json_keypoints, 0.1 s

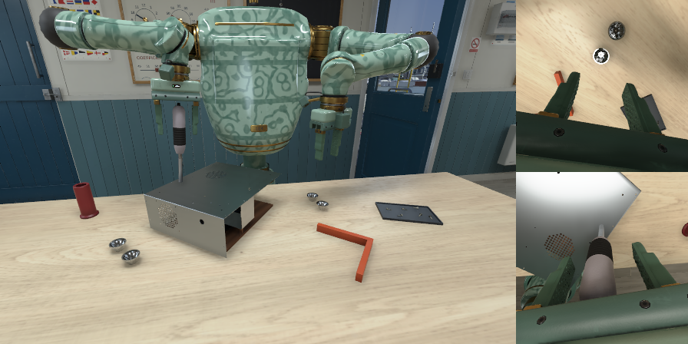R 334 -238 250, 4 -7 -100, 19 -98 8, 72. L 369 158 176, -4 -2 -100, -47 88 0, 54. Base. Camera 981 -118 364, -93 12 -35, 14 99 -1
{"right": {"points": [330.0, -229.4, 369.9, 325.7, -192.8, 246.7, 343.2, -283.3, 253.9]}, "left": {"points": [373.4, 160.0, 295.8, 351.6, 190.7, 176.0, 386.1, 125.2, 175.8]}, "base": [0.0, 0.0, 0.000]}

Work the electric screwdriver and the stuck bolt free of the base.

{"right": {"points": [325.6, -226.8, 369.3, 323.0, -191.6, 245.6, 340.5, -282.0, 254.1]}, "left": {"points": [373.6, 159.8, 295.8, 351.8, 190.6, 176.0, 386.2, 125.1, 175.8]}, "base": [0.0, 0.1, 0.000]}
